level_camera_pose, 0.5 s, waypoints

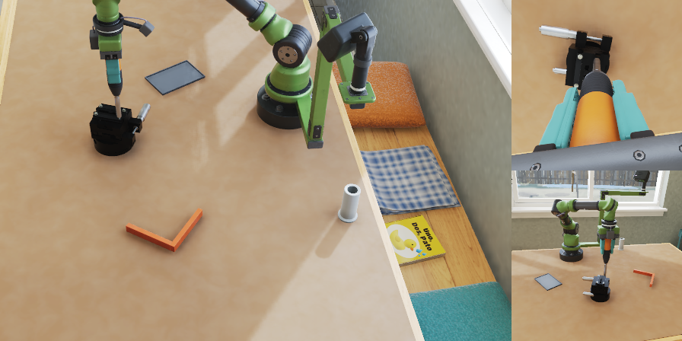R -291 1104 1438, 0 100 0, 13 0 -99, 36. Camera 1354, 3 70 71, 100 -4 0
R427776610500600500513500401036

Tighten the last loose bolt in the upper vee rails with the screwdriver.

R427777610500600499513499401026
